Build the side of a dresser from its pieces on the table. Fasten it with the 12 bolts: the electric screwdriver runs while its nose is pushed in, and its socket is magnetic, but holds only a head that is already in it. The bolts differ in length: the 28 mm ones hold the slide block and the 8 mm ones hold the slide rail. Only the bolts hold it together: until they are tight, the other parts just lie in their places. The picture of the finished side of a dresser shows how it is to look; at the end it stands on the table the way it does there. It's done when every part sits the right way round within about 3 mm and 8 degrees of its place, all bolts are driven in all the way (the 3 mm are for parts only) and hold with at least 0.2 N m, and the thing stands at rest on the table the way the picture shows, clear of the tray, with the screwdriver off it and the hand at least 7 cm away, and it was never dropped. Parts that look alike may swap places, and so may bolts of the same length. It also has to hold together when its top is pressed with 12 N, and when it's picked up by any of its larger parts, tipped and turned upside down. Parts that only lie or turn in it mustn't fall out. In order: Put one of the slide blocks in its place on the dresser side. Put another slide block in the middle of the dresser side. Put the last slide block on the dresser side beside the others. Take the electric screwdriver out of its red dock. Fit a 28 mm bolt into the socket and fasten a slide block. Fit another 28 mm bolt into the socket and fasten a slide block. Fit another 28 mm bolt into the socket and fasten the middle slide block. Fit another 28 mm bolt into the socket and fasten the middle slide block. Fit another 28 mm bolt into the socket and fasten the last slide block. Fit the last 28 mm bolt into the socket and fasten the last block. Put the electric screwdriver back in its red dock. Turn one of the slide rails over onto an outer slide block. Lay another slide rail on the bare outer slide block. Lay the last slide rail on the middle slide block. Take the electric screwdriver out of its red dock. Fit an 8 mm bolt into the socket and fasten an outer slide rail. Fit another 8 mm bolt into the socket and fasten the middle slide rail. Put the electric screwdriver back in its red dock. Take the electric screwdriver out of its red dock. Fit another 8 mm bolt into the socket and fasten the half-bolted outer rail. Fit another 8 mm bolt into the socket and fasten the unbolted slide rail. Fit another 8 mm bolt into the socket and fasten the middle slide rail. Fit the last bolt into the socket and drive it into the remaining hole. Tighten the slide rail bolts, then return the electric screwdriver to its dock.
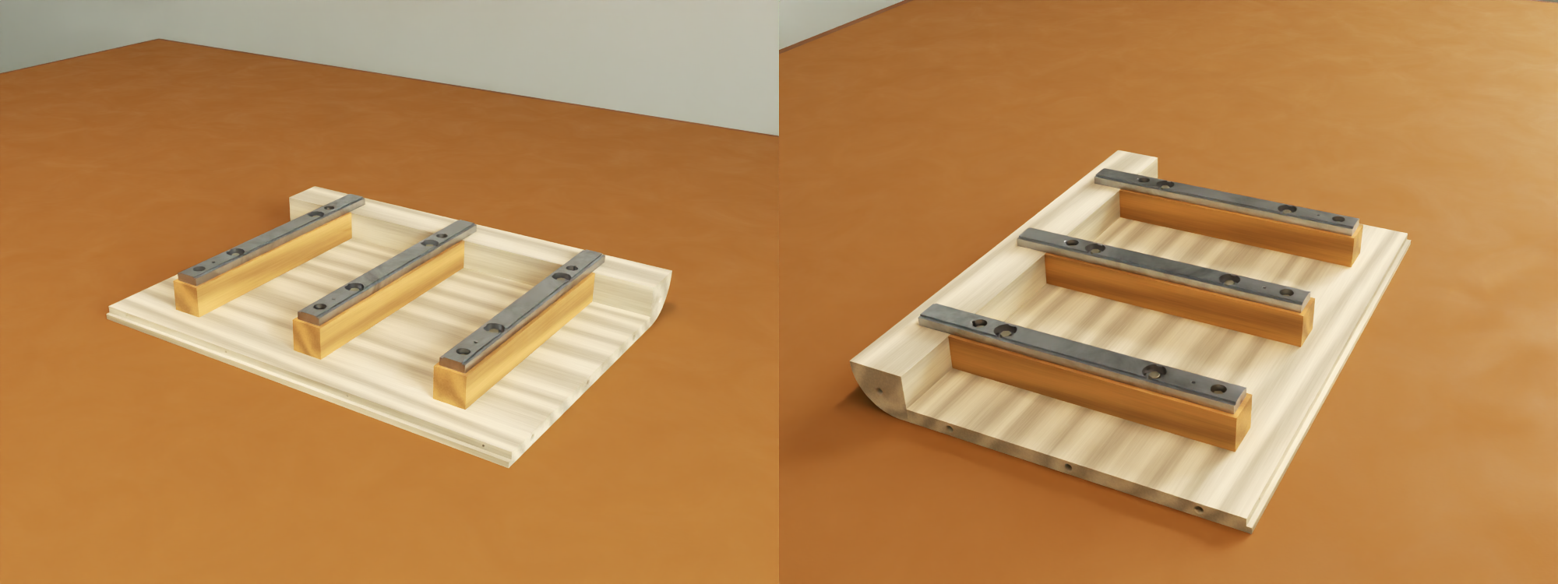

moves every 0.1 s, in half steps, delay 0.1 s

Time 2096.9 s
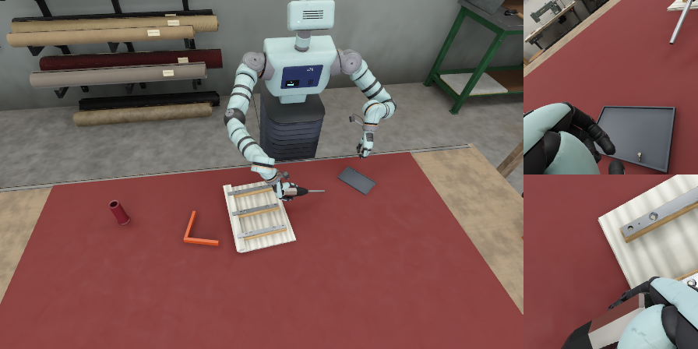C549 R537723423583544534473586456026t511519605i517558605m503556605e476684488 L615727479481598503484494599002t514472590i515450592m505464562e663713555

L500498500494466504500
L502498501495464502500
L501498503495464502500
L501500503495466502500
L501500503495466502500
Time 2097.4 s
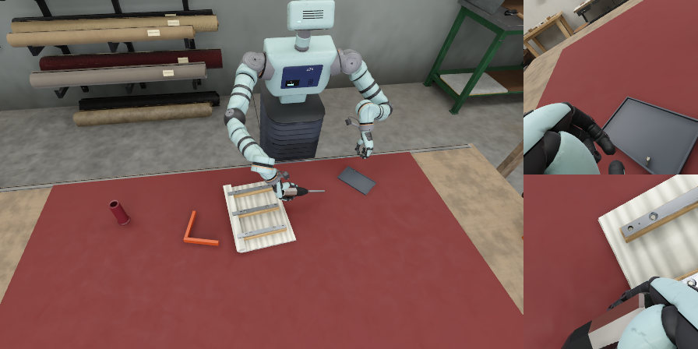C549 R537723423583544534473586456026t511519605i517558605m503556605e476684488 L615727479478597492452497588002t514472590i515450592m505464562e659716554

L501502503496466500500
L499504502496468500500
L501512503496476500500
L501520503496484498500
L500520504498492499500
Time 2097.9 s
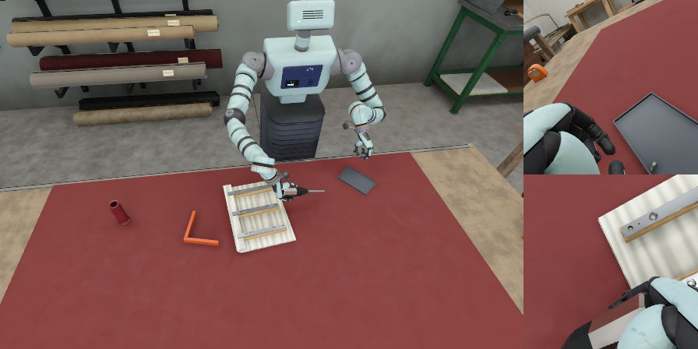C549 R537723423583544534473586456026t511519605i517558605m503556605e476684488 L616729478481596481429500570002t514472590i515450592m505464562e653722553

L498518504
L499510502
Rt502523493 L501500503500500500500
hold
L499496502
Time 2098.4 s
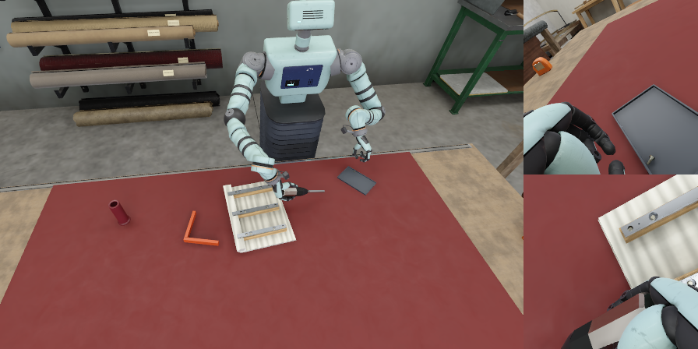C549 R537723423583544534473586456026t511519605i517558605m503556605e476684488 L616733478482596480426500568002t514472590i515450592m505464562e652723555

Rt503523493
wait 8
Ri500481494
hold
hold
hold
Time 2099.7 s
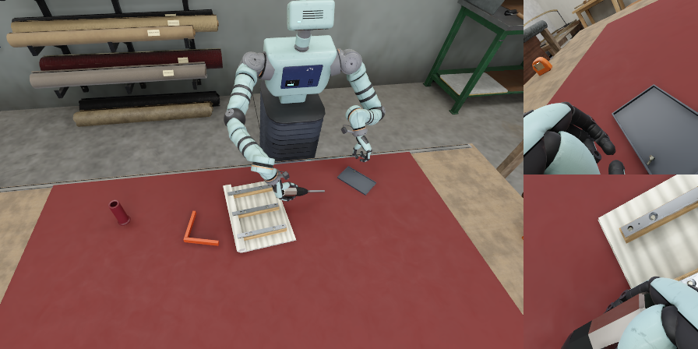C549 R537723423583544534473586456026t511519605i518558605m503556605e476684488 L616733478482596480426500568002t514472590i515450592m505464562e652723555

hold
hold
Rt504523493
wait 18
Rt504523493
hold
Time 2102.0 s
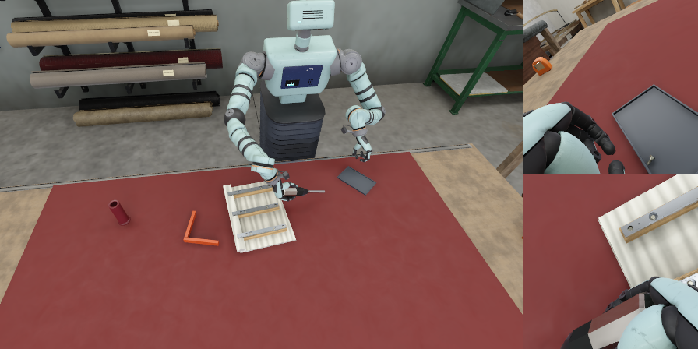C549 R537723423583544534473586456026t511519605i518558605m503556605e476684488 L616733478482596480426500568002t514472590i515450592m505464562e652723555

hold
Rm500493497
hold
hold
hold
Rt503523493
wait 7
L498500499
L497508497500498500500
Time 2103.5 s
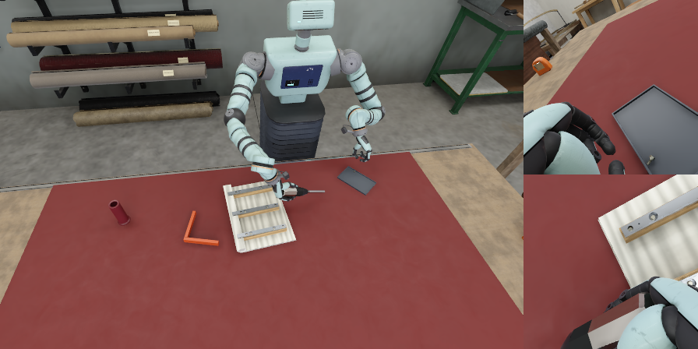C549 R537723423583544534473586456026t512519605i518559605m503556605e476684488 L616733478482596480426500568002t514472590i515450592m505464562e652723555

L495518491500496500500
L491526485500496500500
L489530482500496500500
L490532482498494499500
L492528488
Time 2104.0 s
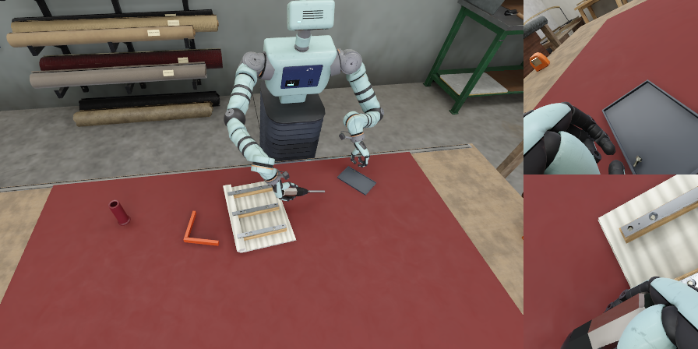C549 R537723423583544534473586456026t512519605i518559605m503556605e476684488 L614741474483596480424500565002t514472590i515450592m505464562e649724553

L496522494
Rt502523493 L499516497500498500500
L500510500e504496495
L500506500
Rt503523493 L502504501
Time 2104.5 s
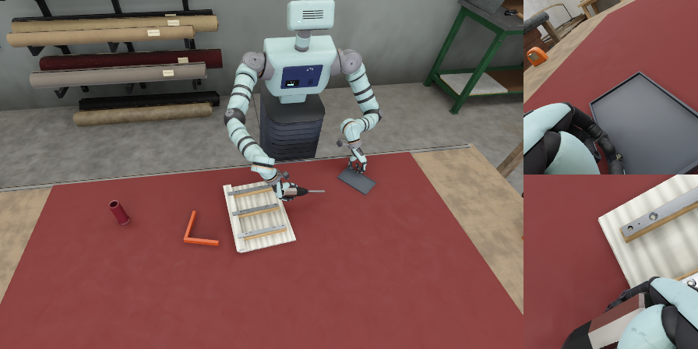C549 R537723423583544534473586456026t511519605i518559605m503556605e476684488 L613746472483596479423500563002t514472590i515450592m505464562e649724553

hold
Rt504523493
Lt500496500i500503500
Lt500495500i500505500
Lt500495500
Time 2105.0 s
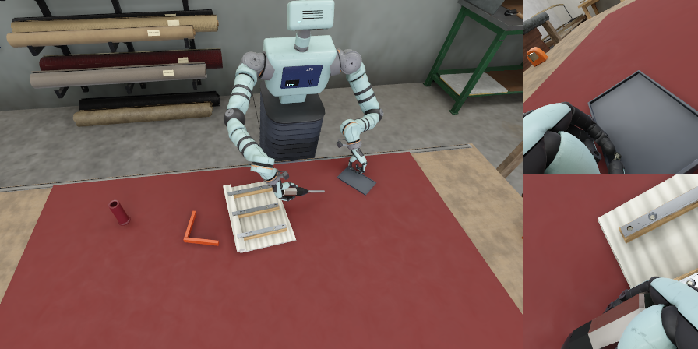C549 R537723423583544534473586456026t511519605i518559605m503556605e476684488 L613747472484596479423501564001t515471590i515450592m505464562e649724553

Lt500496500i500505500
Lt500501500i500501500
Lt501499499i501503499m500500499
Lt501496497i501505497m500500497
Lt501494497i501506497
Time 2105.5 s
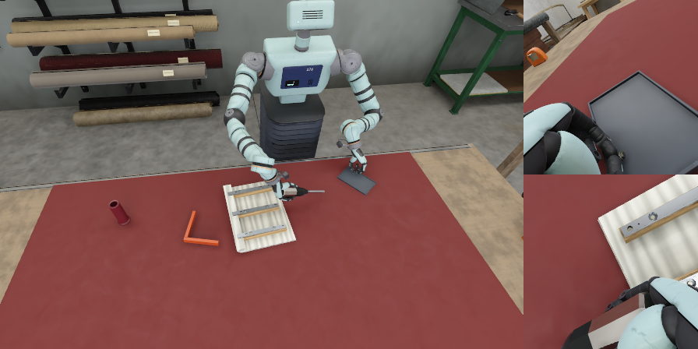C549 R537723423583544534473586456026t511519605i518559605m503556605e476684488 L613747472484596479423501564000t515467590i516454592m505464562e649724553

Lm500500497
Lm500500497
hold
Lm500500497
hold
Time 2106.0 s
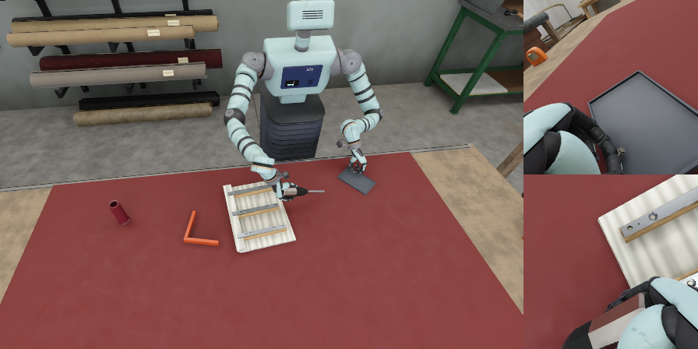C549 R537723423583544534473586456026t511519605i518559605m503556605e476684488 L613747472483596479423501564000t515466590i516455591m505464557e649724553

Lm500500498
Lm500500498
hold
Lm500499498
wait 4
Li501506497
hold
hold
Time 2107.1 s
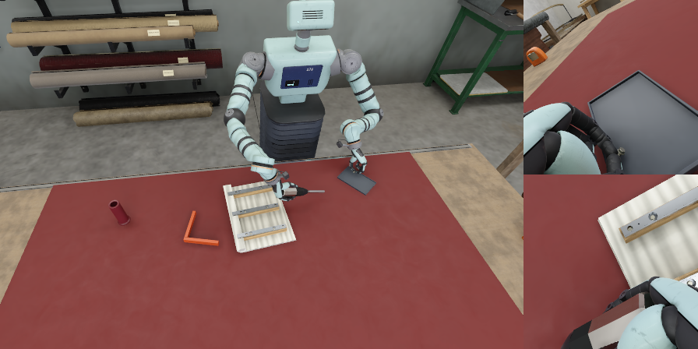C549 R537723423583544534473586456026t511519605i518559605m503556605e476684488 L613747472483596479423501564000t515466590i516455591m505462553e649724553

hold
Rm501493498
hold
hold
hold
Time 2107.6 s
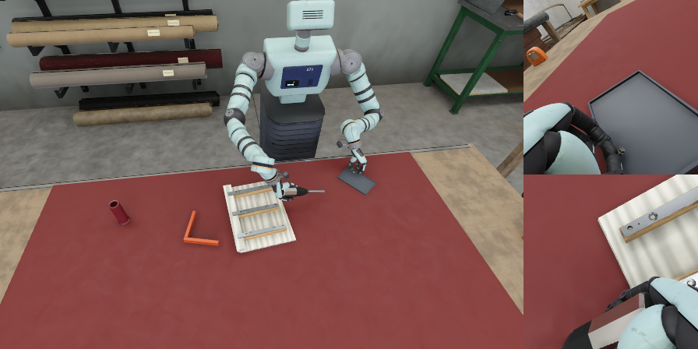C549 R537723423583544534473586456026t511519605i518559605m503557605e476684488 L613747472483596479423501564000t515466590i516455592m505462553e649724553

hold
hold
hold
Li501506496
hold
hold
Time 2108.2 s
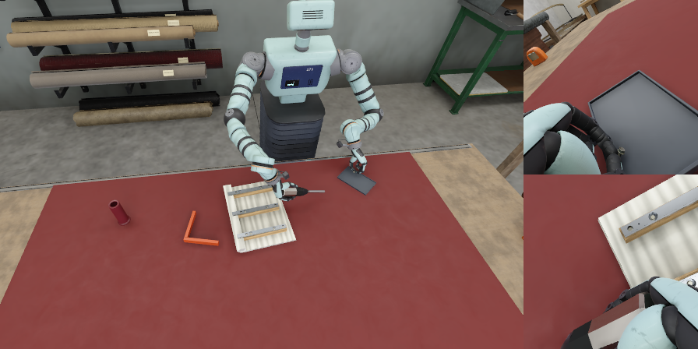C549 R537723423583544534473586456026t511519605i518559605m503557605e476684488 L613747472483596479423501564000t515466590i516455592m505462553e649724553

hold
Ri498480493
Rt504523493
hold
hold
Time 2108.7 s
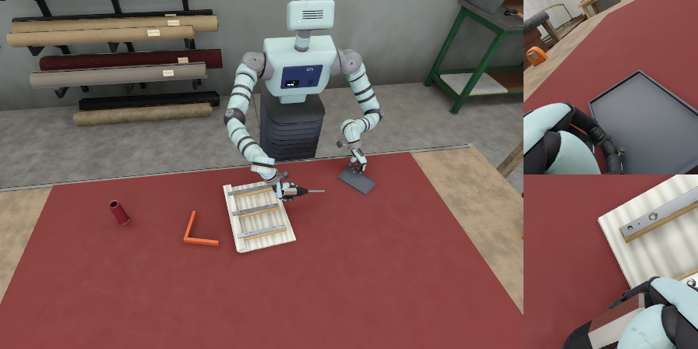C549 R537723423583544534473586456026t512519605i517559605m503556605e476684488 L614747472483596479423501563000t515466590i516455592m505462553e649724553

Rm501493497
Lt500496498
hold
Rt502523493
hold
L499500502
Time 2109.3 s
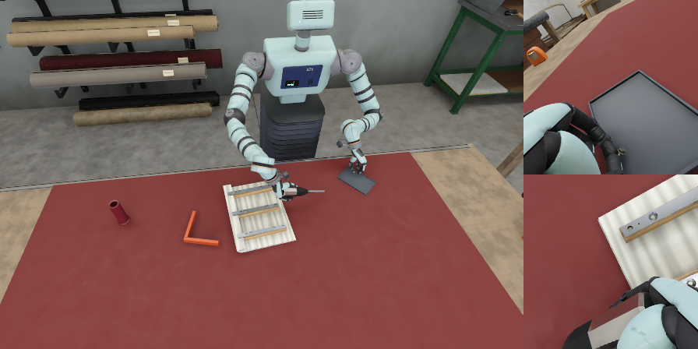C549 R537723423583544534473586456026t512519605i516559605m503556605e476684488 L614747472483596479423501563000t515466589i516456591m505462553e649724553

L497500501
Rt502523493 L495500498
L492500494
L491498491
Rt502523493 L490498489
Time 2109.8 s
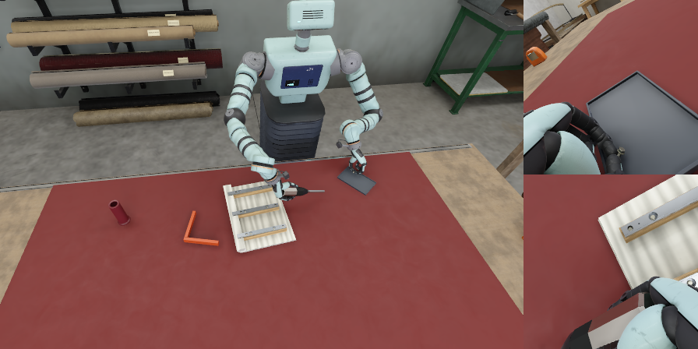C549 R537723423583544534473586456026t512519605i516559605m503556605e476684488 L613747471483596479423500563000t515466589i516456591m505462553e649724552

L491498487
L490498489
Rt501523493 L491498491t500497499i500504498
L494496495t500499500i500501500
L495494498t500501500i500499500
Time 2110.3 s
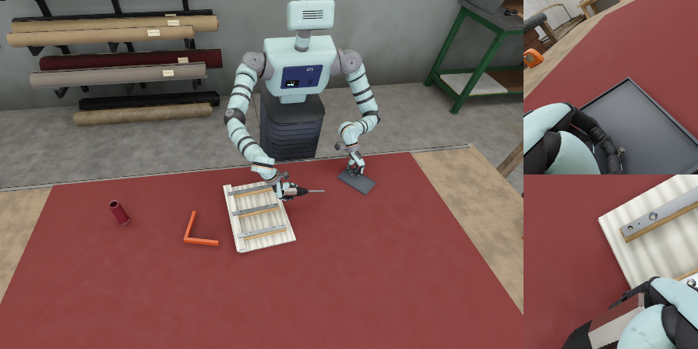C549 R537723423583544534473586456026t511519605i516559605m503556605e476684488 L610747467483596479423500563000t515466589i516456591m505462553e646724549

L496492498t500502500i500498500
Rt503523493i501481493 L501486503t500504500i500495500m500501503
L504476511i499495500m500500505
L506462520t500503500m500500505
L511448529t500502501m500500505e506498507
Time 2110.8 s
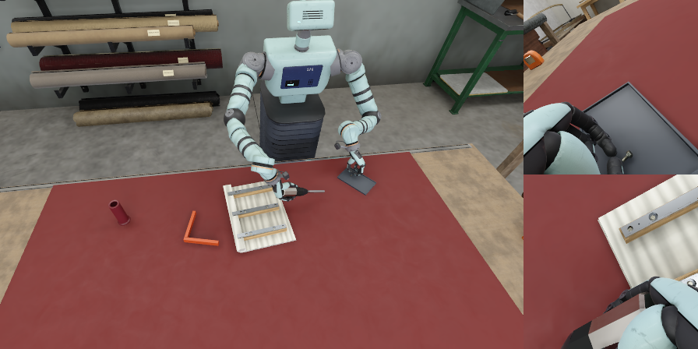C549 R537723422583544534473586456026t510519605i519558605m503557605e476684488 L610745467483596479423500564000t515469590i516451591m505463555e645725548

L514444533m500500504
Rt504523493 L511456529500500500500m500501503
Rt505523493 L506472520m500500502
L504486511m500500502
hold
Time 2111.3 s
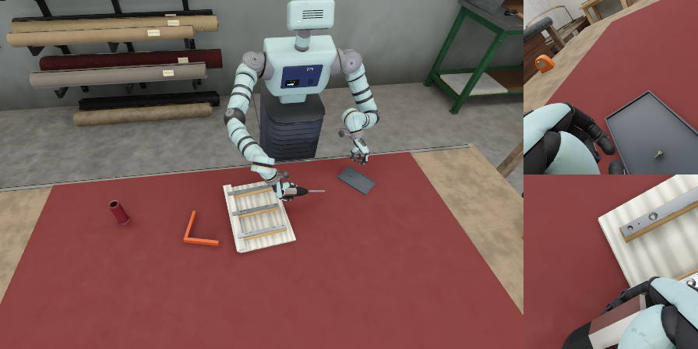C549 R537723423583544534473586456026t510519605i519558605m504557605e476684488 L613733474483596479423500564002t514471591i515450591m505464561e645726551

L499496502
hold
Rt505523493
hold
hold
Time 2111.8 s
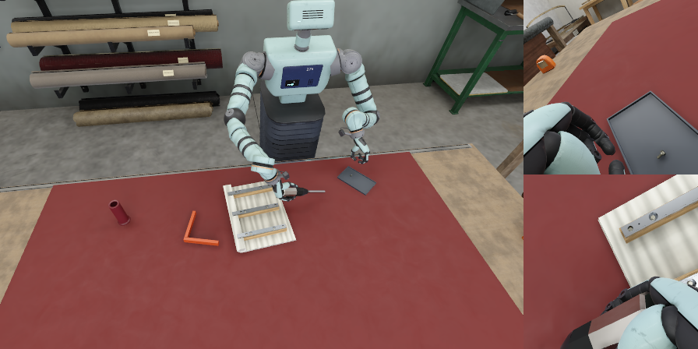C549 R537723423583544534473586456026t511519605i519558605m504557605e476684488 L613733474483596479423500564002t514471591i515450591m505464562e645726551

hold
hold
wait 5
Rt505523493
hold
hold
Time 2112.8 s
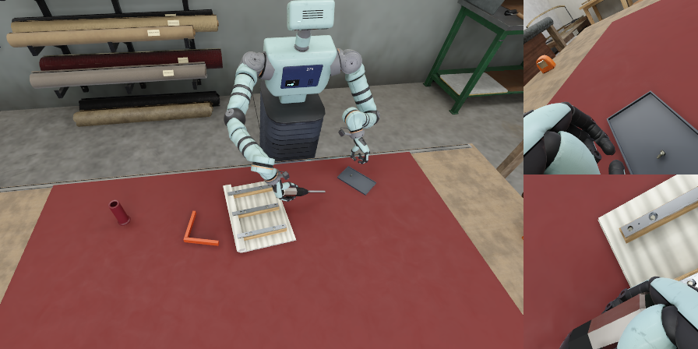C549 R537723423583544534473586456026t512519605i519558605m504557605e476684488 L613733474483596479423500564002t514471591i515450591m505464562e645726551

hold
hold
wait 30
L497496501500502500500
Ri497480493 L490496498500506500500
L490496498500506500500
